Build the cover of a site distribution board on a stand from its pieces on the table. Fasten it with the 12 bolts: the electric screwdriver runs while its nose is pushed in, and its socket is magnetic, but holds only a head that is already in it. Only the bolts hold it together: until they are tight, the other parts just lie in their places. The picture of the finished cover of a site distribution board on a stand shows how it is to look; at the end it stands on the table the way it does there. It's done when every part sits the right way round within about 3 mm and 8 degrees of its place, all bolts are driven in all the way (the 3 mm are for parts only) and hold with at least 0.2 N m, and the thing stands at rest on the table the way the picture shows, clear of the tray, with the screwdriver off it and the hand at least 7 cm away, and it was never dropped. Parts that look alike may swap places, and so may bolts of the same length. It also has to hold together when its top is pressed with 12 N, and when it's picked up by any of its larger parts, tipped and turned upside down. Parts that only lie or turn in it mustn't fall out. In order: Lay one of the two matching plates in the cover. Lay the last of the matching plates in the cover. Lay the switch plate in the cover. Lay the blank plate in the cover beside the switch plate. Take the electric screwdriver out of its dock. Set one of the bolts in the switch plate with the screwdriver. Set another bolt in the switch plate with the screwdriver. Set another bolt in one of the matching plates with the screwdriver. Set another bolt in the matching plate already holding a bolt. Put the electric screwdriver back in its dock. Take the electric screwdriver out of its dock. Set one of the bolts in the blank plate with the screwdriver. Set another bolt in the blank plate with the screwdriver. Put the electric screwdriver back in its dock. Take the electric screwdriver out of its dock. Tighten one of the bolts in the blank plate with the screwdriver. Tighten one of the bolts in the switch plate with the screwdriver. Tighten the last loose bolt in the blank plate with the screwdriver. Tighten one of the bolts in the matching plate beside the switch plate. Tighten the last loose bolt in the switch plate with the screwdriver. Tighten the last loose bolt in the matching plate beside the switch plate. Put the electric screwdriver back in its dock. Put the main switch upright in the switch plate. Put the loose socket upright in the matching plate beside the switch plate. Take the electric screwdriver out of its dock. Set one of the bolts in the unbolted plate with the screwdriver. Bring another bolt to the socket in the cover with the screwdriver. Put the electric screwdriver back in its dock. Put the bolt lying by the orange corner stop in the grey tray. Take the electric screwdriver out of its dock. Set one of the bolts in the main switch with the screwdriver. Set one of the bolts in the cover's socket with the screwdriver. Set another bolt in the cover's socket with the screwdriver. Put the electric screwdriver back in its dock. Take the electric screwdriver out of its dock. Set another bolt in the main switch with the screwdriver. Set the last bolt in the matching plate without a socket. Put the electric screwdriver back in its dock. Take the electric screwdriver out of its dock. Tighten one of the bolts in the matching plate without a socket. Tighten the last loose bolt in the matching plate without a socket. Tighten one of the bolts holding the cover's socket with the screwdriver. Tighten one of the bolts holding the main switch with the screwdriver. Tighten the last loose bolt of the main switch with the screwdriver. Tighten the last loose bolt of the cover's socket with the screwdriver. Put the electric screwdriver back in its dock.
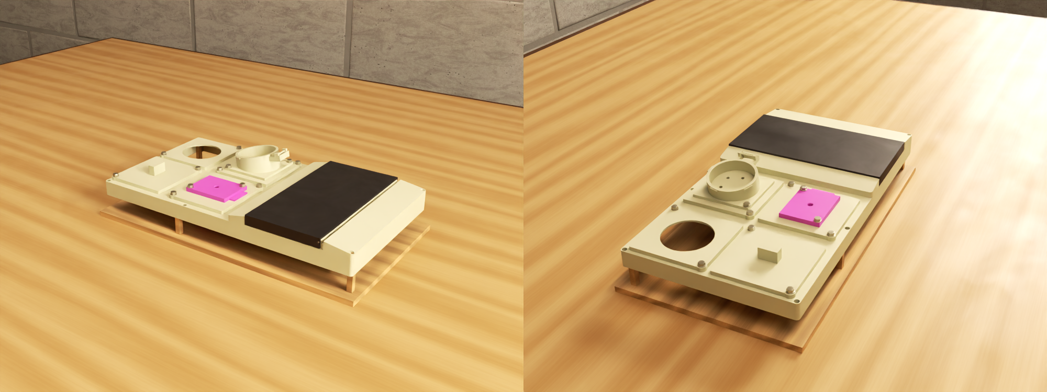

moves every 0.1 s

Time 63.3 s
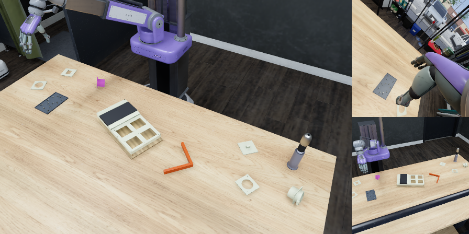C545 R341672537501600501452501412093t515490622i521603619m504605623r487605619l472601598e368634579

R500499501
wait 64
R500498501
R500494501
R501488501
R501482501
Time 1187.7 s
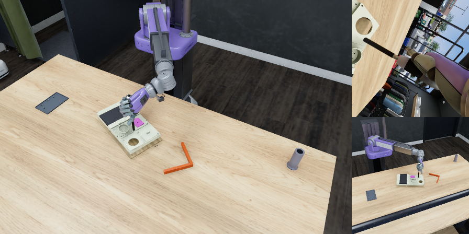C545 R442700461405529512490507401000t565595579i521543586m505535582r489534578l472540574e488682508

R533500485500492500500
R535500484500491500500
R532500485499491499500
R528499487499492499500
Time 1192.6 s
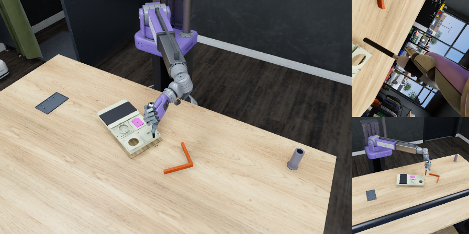C545 R464701450404529494508507401000t565595579i521543586m505535582r489534578l472540574e503682505

R495499502
R489500502
R481501503
R475502504
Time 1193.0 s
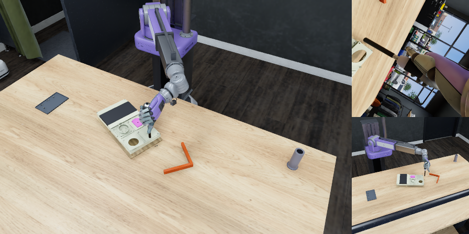C545 R458702450404529494508507401000t565595579i521543586m505535582r489534578l472540574e499683506

R470503504
R470504504
R470506505
R474506505
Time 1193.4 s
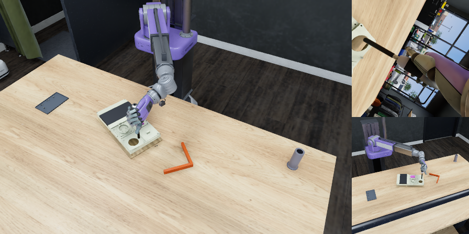C545 R445705451404529494508507401000t565595579i521543586m505535582r489534578l472540574e488685507

R480507505
R487508504
R493506504
R498503503
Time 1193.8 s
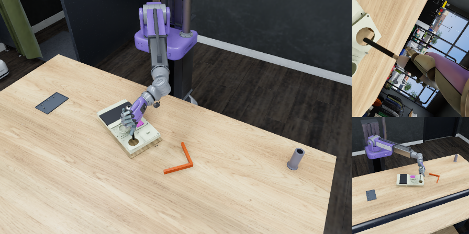C545 R441709453404529494508507401000t565595579i521543586m505535582r489534578l472540574e483689509

R500501502
hold
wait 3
R500499501
R500501502
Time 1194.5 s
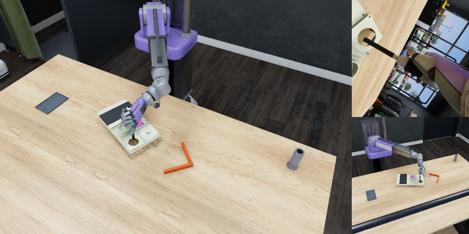C545 R441709453404529494508507401000t565595579i521543586m505535582r489534578l472540574e483689509

R500503502
R500504502
R500502503
R500500504
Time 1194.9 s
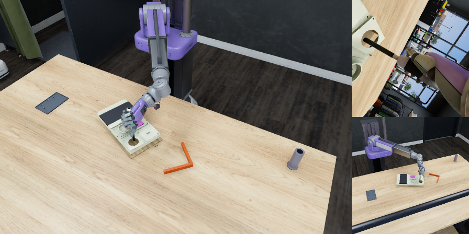C545 R441711453404529494508507401000t565595579i521543586m505535582r489534578l472540574e483691509

R500498504
R500498503
R499498503
R499498503
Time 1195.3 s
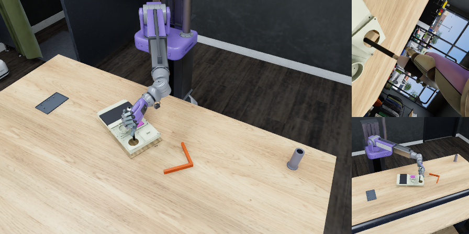C545 R441711454404529494509507401000t565595579i521543586m505535582r489534578l472540574e483691510

R500498504
R500498504
R500498504
R500498504
